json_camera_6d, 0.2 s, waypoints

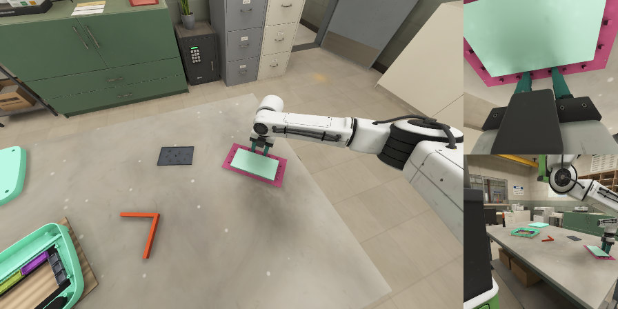R 123 -16 703, -2 59 81, -93 -31 21, 43. Base. Head -20 56. Camera 1349, 0 -56 -83
{"arm": {"position": [0.123, -0.016, 0.703], "rotation": [-0.373, 0.745, -0.554, -0.928, -0.310, 0.208], "gripper": 0.043}, "base": [0.000, 0.000, 0.000], "head": [-0.347, 0.979]}

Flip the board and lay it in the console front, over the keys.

{"arm": {"position": [0.133, -0.030, 0.664], "rotation": [-0.377, 0.738, -0.560, -0.926, -0.315, 0.209], "gripper": 0.029}, "base": [0.000, -0.001, 0.000], "head": [-0.335, 0.980]}
